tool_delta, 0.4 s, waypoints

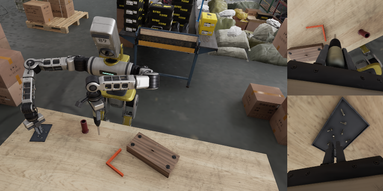R -625 1039 793, 6 100 -5, 63 0 78, 7. L -197 733 681, 0 100 0, -56 -1 83, 36. Base. Camera 1077, 5 65 76, 100 -7 0

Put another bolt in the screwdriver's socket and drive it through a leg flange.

R503500507500500500501 L500500498500500500490 B500500500
